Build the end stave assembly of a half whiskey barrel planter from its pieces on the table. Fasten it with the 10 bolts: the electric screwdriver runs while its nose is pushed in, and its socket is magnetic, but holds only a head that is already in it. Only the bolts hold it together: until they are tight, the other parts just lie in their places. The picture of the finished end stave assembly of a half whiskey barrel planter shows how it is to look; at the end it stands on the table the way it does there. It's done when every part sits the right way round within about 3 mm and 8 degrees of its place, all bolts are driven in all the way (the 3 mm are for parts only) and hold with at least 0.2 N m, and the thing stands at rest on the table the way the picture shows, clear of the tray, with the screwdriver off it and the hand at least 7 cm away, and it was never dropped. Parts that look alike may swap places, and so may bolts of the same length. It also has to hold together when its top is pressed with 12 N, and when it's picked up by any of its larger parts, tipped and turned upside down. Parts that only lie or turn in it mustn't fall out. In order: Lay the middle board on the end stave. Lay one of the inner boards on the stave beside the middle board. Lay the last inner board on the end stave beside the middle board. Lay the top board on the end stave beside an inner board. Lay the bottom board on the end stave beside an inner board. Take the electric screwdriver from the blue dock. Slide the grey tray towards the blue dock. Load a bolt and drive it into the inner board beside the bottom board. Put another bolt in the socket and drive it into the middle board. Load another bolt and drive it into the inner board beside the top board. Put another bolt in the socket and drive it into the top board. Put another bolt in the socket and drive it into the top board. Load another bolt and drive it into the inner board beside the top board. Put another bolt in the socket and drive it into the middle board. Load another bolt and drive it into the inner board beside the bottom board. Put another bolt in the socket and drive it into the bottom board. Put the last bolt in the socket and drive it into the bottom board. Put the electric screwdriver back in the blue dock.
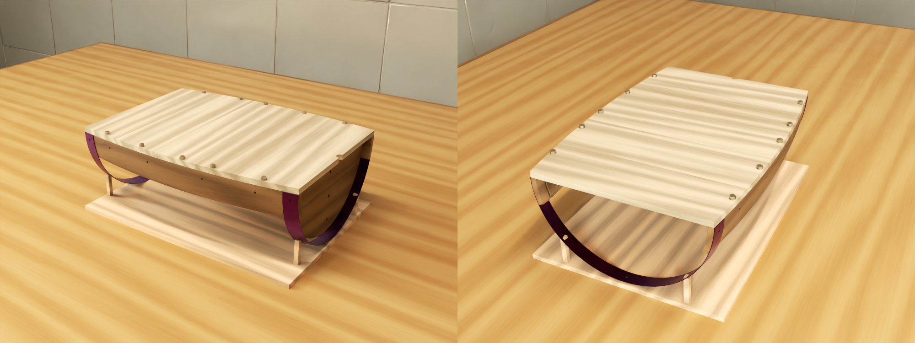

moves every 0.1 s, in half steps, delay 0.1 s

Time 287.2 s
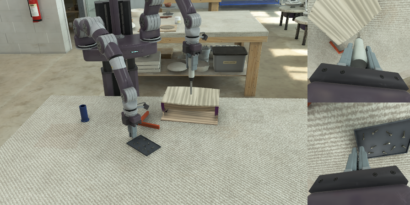C527 R467700550500600500570500428007e441591590 L544626587499600500547500412035e517524634

R498514500
R499508502
R499504502
hold
R497502503
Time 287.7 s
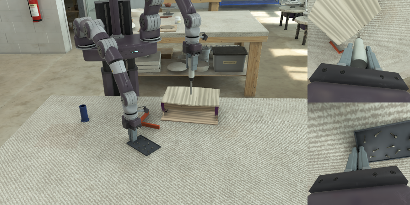C527 R466704550500600500570500428007e441595591 L544626587499600500547500412035e517524634

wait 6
R496500501
R496496501
hold
hold
hold
hold
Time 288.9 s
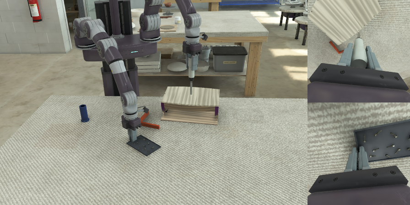C527 R466704550500600500570500428007e441595591 L544626587499600500547500412035e517524634

R499498502
hold
R499498502500500500493
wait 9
R497498503
R495498505
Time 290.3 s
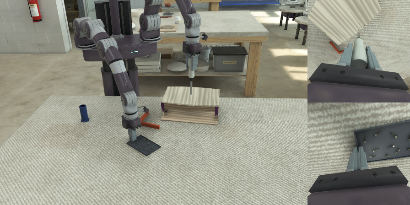C527 R466704550500600500570500428003e441595591 L544626587499600500547500412035e517524634

R492498508
R487498513
R480498519
R476498527
R469498532
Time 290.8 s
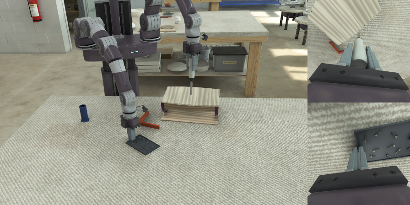C527 R465704552501600499570498428003e441593591 L544626587499600500547500412035e517524634

R462498540
R463498542
R459498545
R458498545
R456498548
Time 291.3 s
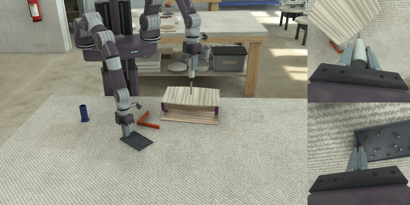C527 R456704561500600499570499429002e439586591 L544626587499600500547500412035e517523634

R454498548
R453498551
R451498553
R451498553
R455498550
